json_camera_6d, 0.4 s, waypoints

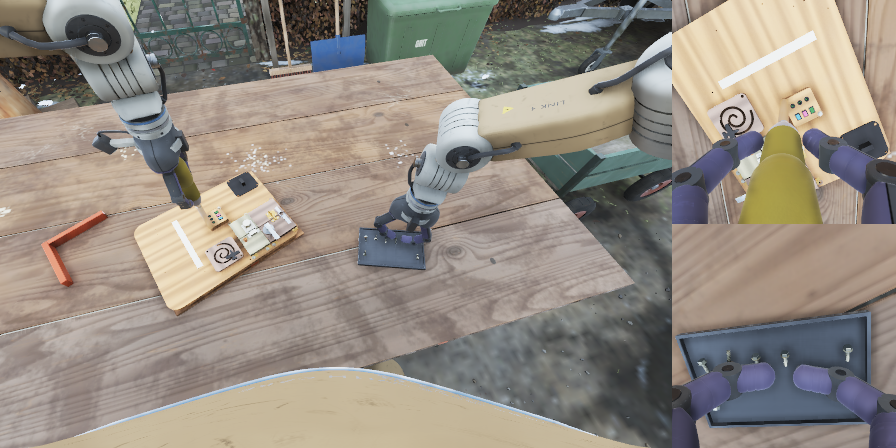R 138 34 643, -12 51 85, 95 30 -5, 12, tips 0 -14 130, 0 14 131. L -283 -62 540, -8 55 83, -24 -82 52, 29, tips 0 22 146, 0 -23 147. Base. Head 0 57. Camera 577, 0 -54 -84
{"right": {"position": [0.138, 0.034, 0.643], "rotation": [0.278, -0.806, 0.523, 0.954, 0.297, -0.050], "gripper": 0.012, "thumb": [0.000, -0.014, 0.130], "index": [0.000, 0.014, 0.131]}, "left": {"position": [-0.283, -0.062, 0.540], "rotation": [-0.968, 0.158, -0.192, -0.237, -0.822, 0.517], "gripper": 0.029, "thumb": [0.000, 0.022, 0.146], "index": [0.000, -0.023, 0.147]}, "base": [0.000, 0.000, 0.000], "head": [-0.001, 0.994]}

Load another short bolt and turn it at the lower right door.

{"right": {"position": [0.138, 0.034, 0.643], "rotation": [0.279, -0.806, 0.522, 0.954, 0.297, -0.050], "gripper": 0.011, "thumb": [0.000, -0.014, 0.131], "index": [0.000, 0.014, 0.131]}, "left": {"position": [-0.281, -0.061, 0.543], "rotation": [-0.970, 0.177, -0.164, -0.237, -0.821, 0.519], "gripper": 0.038, "thumb": [0.000, 0.027, 0.146], "index": [0.000, -0.027, 0.147]}, "base": [0.000, 0.000, -0.001], "head": [-0.002, 0.994]}
